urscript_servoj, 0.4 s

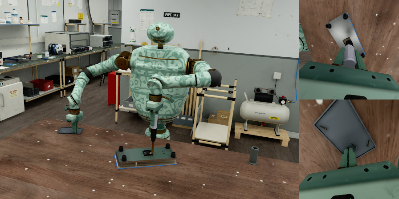R joints -13 68 -9 104 84 -81 -44, 305 -477 776, 0 0 -100, -99 11 0, 2. L joints 98 28 -98 100 121 -100 5, 465 99 990, 0 1 -100, 99 -15 0, 29. Torso joints 348. Base. Camera 1757 454 1515, -92 -27 -29, -30 95 5
servoj([-0.2281, 1.1931, -0.1641, 1.8099, 1.4648, -1.4054, -0.7599]) # right
rq_move(251) # right
servoj([1.7163, 0.4817, -1.7097, 1.7460, 2.1145, -1.7465, 0.0787]) # left
rq_move(187) # left
set_torso([0.348])
set_base([0.000, 0.000, 0.0000])

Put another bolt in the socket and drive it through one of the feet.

servoj([-0.3339, 1.3195, -0.0632, 1.9031, 1.5869, -1.3735, -0.6164]) # right
rq_move(255) # right
servoj([1.7504, 0.4891, -1.7026, 1.7646, 2.1501, -1.7621, 0.0927]) # left
rq_move(210) # left
